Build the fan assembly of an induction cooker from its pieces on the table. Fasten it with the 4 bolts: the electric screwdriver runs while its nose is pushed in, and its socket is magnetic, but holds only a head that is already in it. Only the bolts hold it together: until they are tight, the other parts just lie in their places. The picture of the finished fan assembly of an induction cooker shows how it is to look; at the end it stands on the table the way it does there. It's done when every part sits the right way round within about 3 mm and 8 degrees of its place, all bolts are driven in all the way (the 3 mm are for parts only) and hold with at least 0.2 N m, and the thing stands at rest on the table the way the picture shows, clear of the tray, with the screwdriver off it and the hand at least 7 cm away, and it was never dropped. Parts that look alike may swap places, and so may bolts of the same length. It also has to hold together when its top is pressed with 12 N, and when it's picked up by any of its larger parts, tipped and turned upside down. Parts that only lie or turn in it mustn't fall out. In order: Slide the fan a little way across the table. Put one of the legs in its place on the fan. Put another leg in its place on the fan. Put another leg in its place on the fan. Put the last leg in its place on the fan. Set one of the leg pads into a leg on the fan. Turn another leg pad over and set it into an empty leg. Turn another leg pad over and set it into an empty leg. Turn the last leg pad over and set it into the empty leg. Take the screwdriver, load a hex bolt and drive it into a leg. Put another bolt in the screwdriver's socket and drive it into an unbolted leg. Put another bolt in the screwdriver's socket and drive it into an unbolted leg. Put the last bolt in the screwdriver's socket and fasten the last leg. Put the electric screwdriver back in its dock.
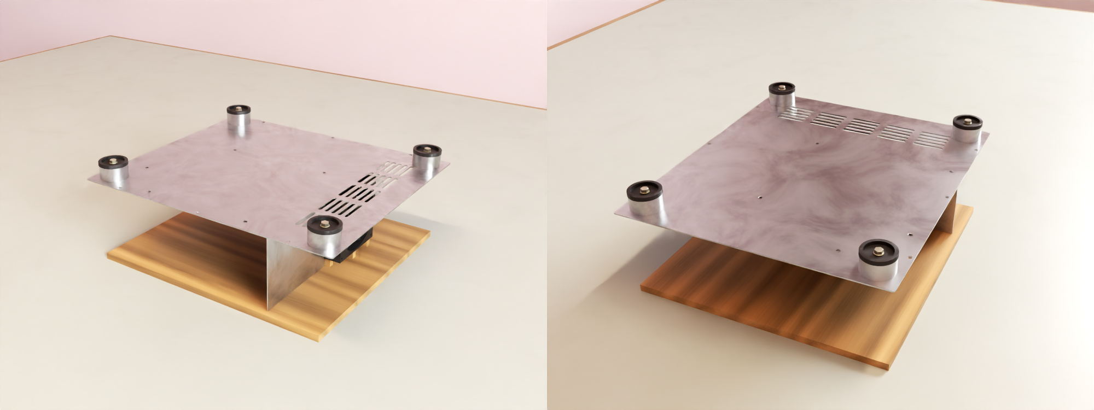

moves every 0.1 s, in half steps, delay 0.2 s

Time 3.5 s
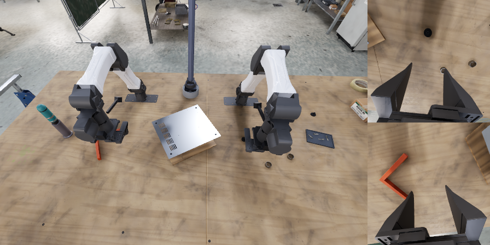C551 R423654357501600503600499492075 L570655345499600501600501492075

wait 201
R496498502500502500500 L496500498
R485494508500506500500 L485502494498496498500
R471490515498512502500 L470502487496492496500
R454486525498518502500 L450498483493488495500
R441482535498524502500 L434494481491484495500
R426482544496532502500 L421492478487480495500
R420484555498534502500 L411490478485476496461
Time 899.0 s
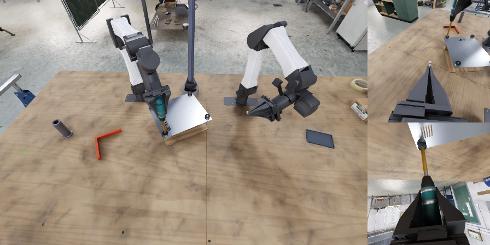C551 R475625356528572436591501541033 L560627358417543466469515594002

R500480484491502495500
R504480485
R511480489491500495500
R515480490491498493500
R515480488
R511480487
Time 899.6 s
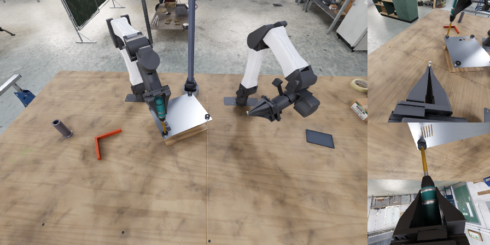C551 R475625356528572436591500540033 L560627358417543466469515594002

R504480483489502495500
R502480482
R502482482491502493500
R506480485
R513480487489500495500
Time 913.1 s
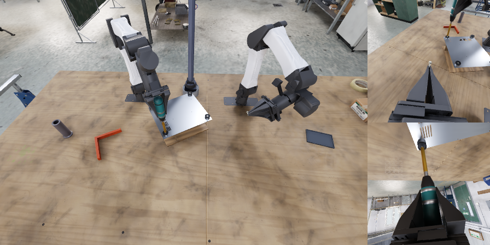C551 R475625355528572436592499539033 L560627358417543466469515594002

R513480493491498495500
R513480491
R509480489
R502480486491502495500
R500482484
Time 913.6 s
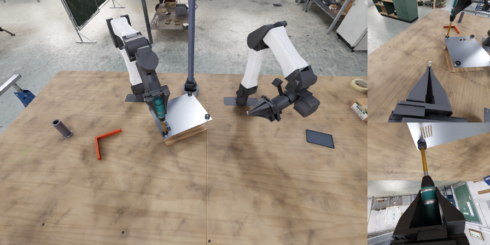C551 R475625356529572437592499540033 L560627358417543466469515594002

R500482484
R504482485
R511480489489500495500
R515480492489498495500
R513480491
R509480489
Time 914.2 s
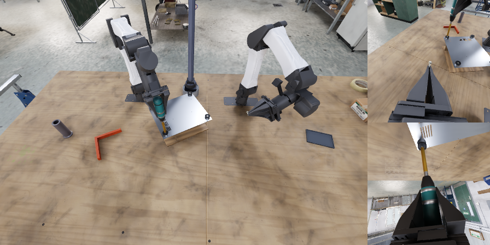C551 R475625355529572436592498540033 L560627358417543466469515594002

R500480486491502495500
R498478484
R498478484489502495500
R502478486
R511478489489498495500
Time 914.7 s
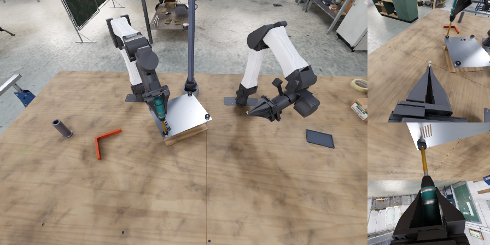C551 R474625355528572436592498539033 L560627358417543466469515594002

R513478491
R513478491
R509478487
R502478486489502495500
R498478484
R500478484
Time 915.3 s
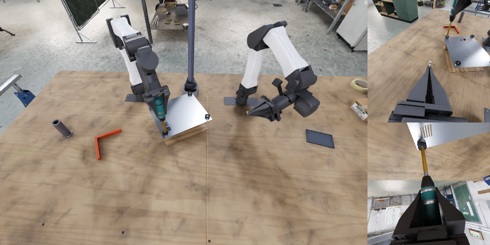C551 R474625355528572436592499539033 L560627358417543466469515594002

R504480485
R509480487489500495500
R513480489489498495500
R513480491
R515480488
R515480488489498493500
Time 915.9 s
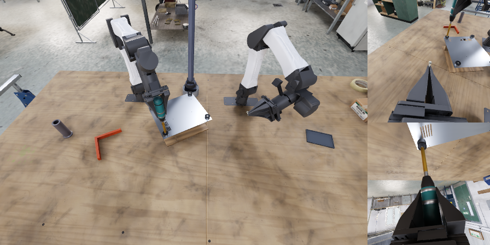C551 R475625355529571436592499540033 L560627358417543466469515594002

hold
hold
hold
hold
hold
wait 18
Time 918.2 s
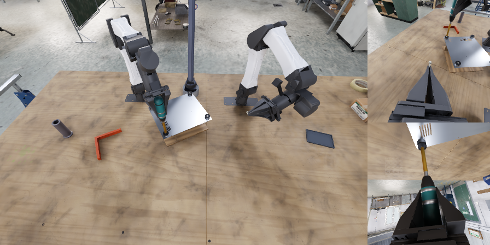C551 R476625355529571436592499540033 L560627358417543466469515594002

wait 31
R511478489
R511474487489500493500
R510468485487500493500
R509464487
R507462489489502495500
R507460489490502497500
R509458487
hold
R510464485
R510466485485500492500
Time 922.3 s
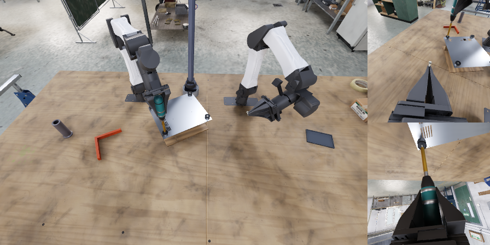C551 R475624356527572436592500539033 L560627358417543466469515594002

hold
R510468485483500492500
R508472485485500492500
R507476487487500493500
R507476489489500493500
R507474489
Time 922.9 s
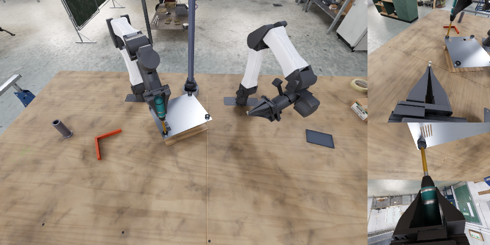C551 R475625356527572436592500540033 L560627358417543466469515594002

hold
hold
hold
hold
hold
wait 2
